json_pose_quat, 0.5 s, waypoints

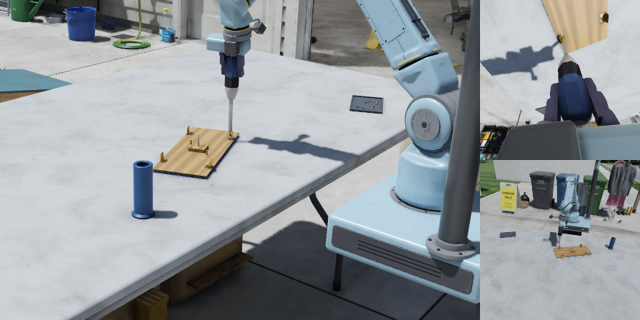R 618 -66 187, 4 -17 -98, 98 21 0, 33. Base. Camera -467 1405 680, 55 -75 -37, -80 -60 4
{"arm": {"position": [0.618, -0.066, 0.187], "rotation": [0.069, 0.624, 0.776, -0.055], "gripper": 0.033}, "base": [0.000, 0.000, 0.000]}

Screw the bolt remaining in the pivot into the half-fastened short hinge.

{"arm": {"position": [0.619, -0.067, 0.183], "gripper": 0.000}}
